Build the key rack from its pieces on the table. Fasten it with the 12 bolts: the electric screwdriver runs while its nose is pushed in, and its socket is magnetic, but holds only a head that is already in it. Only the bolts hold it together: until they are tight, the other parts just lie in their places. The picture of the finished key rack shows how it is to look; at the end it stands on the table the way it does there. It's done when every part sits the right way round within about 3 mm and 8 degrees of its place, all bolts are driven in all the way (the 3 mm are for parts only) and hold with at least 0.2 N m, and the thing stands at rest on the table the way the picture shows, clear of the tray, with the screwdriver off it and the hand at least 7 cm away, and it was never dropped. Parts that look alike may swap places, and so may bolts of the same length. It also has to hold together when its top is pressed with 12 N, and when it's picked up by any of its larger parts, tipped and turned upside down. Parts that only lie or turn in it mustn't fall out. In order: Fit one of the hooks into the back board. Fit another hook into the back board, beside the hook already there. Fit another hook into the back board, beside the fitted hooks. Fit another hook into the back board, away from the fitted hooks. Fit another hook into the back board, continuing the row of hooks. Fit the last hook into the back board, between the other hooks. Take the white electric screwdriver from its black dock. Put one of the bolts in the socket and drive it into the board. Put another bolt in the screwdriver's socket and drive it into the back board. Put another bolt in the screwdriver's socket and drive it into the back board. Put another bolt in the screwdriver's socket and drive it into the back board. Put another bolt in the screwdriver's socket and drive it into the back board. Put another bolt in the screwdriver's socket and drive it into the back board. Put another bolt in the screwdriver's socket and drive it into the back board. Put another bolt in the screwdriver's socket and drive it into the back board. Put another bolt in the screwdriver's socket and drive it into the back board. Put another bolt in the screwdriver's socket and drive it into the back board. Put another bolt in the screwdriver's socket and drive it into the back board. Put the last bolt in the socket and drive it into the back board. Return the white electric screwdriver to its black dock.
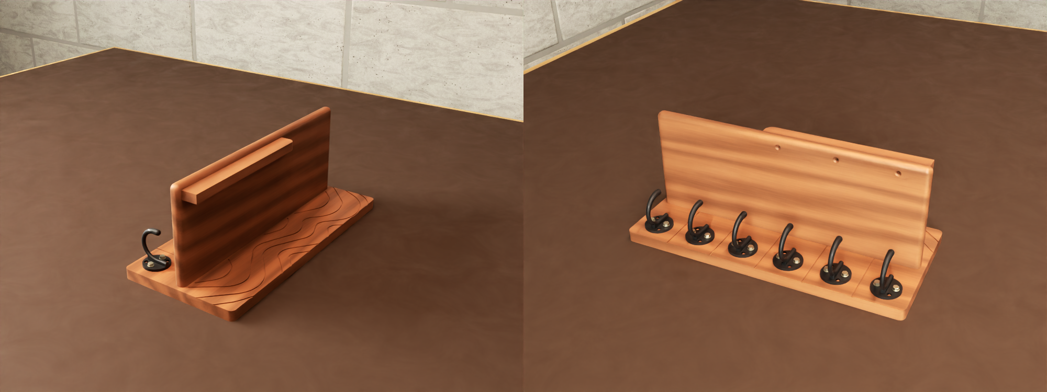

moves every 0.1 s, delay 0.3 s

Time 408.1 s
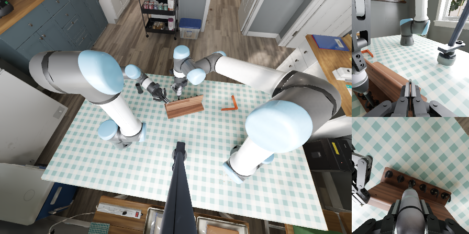C565 R509667378499600501581500559035 L488678361572537442437500422002

R500487500
hold
R500497500
R500499500
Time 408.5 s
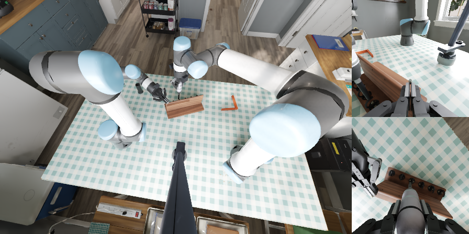C565 R509657378499600501581500559035 L488678361572537442437500422002

hold
hold
hold
hold
hold
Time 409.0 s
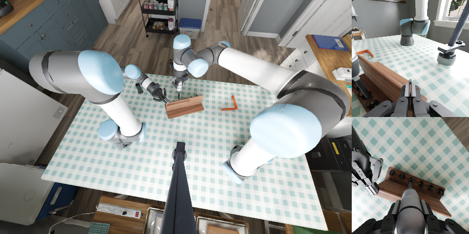C565 R509656378499600501581500559035 L488678361572537442437500422002

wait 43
R499497500 L499499501
R498494499500499500500 L499497502501500501500
R495489498500498500500 L499494505502500503500
R492482497500497500500 L498490512504501505500
R488474496500495500500 L497488518505501507500
R485467495500493500500 L497486521506500508500
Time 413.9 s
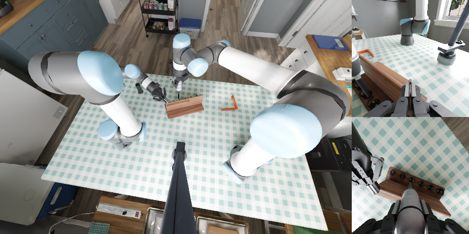C565 R509655378499600501580500560035 L487677362572538442437500422002

R482464494500493500500 L497488520506500508500
R478463493500492500500 L498492516505500506500
R478466494500492501500 L499496511504500504500
R481473494500494501500
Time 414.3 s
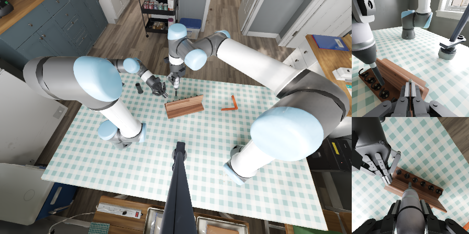C565 R503643376499600501575500566035 L486672370567550445437500423002

R485481495500495500500 L500500501
R490488497500496500500
R494494498
R497499499
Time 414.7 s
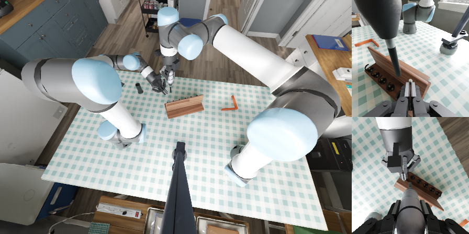C565 R494630373498600502568500574035 L486670373564556447436500423002

R498501500
hold
hold
hold
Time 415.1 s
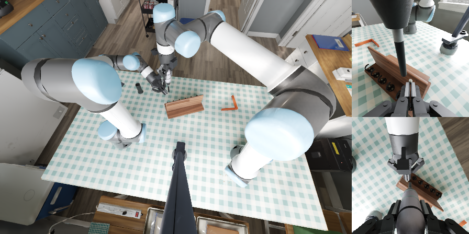C565 R492628372498600502566500575035 L486670373564556448436500423002

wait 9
R499500499
R497501498
R495503496
R495503496
R496503497500499500500
R497503498500498500500 L499499500
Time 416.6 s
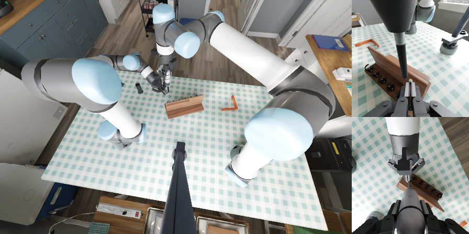C565 R491628372498600502566500575035 L486670373564556447436500423002

R498503499500497500500
R499501500500497500500
R500501500500497500500
R501501499500497500500
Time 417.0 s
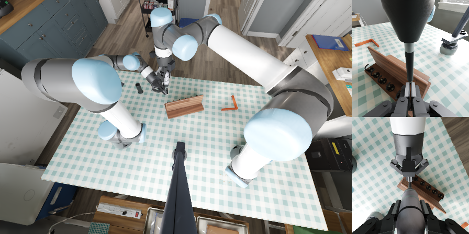C565 R489630371498600502565500576035 L486670373564556447436500423002

R501501500500497500500
R501501502500497500500 L500499501
R501501502500497500500
R499501501
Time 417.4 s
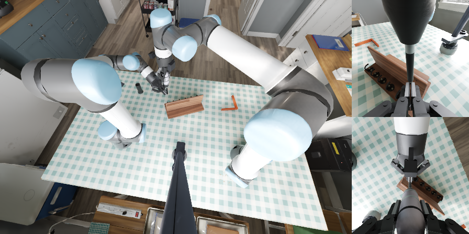C565 R489631371498600502561499579035 L486670373564556448436500423002

R498501500500502500500
R499502500500507500500
R500502499500511500500
R500502499500513500500
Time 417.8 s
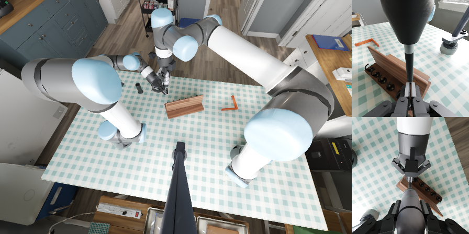C565 R489631371498600502558500581035 L486670374564556448436500423002

R501501499500511500500
L500499500
R500500500
hold
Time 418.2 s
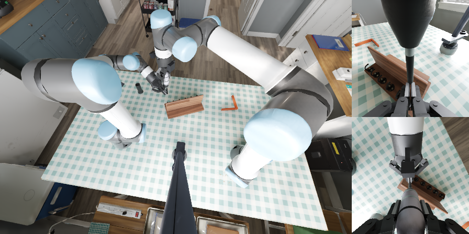C565 R489631371498600502569500572035 L486670373564556448436500423002

hold
hold
hold
hold
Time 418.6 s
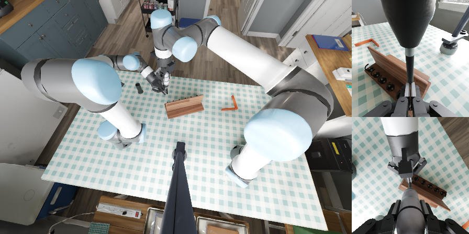C565 R489631371498600502572500569035 L486670373564556448436500423002

hold
hold
hold
L500500500500500499514
L500500500500500499504
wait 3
R501498500 L498499501
R502498501 L495498503499499501500
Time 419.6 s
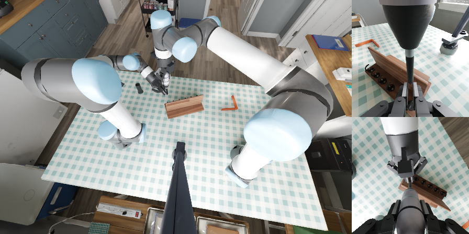C565 R489632371498600502572500569035 L486670373564556448436501423010

R505502502 L489498506498498503500
R508509502 L482498509496497506500
R512518504 L474498512494495510500
R515525506 L467498515493493514500
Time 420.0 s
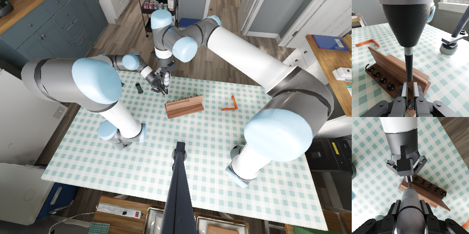C565 R490631371498600502572500569035 L485670374564556448437500422010

R519532507 L459501516490490518500
R520536507 L454504517488487521500
R517538505 L451507518488486523500
R513535504 L451508517489486523500
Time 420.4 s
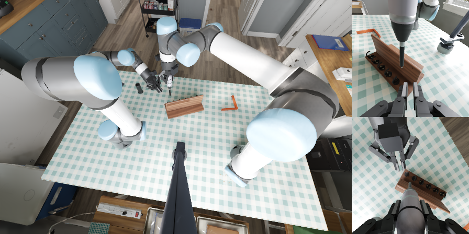C565 R494639373498600502572500569035 L474669379560561448444486418010

R508531503 L450510518490485524500
R504526502 L451512518491484524500
R501521501 L450512518491483524500
R499514500 L451512516492482524500
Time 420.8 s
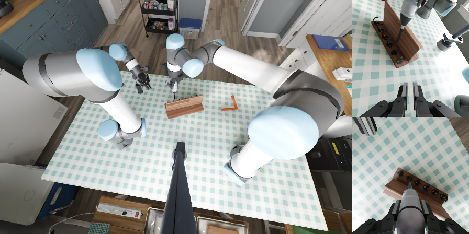C565 R502655375498600502572500569035 L453671387550570449472457414010

R498509499 L451515516494482524500
R499505500 L453516516495482523500
L453516516495481523500
L452516516496480523500
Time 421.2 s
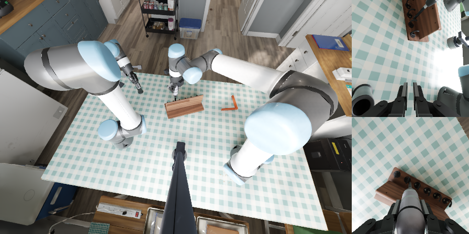C565 R503665376498600502572500569035 L432676395538578451511443419010

L452516516498480523500
L453517516499480523500
L452518517500479522500
L451519519500478522500
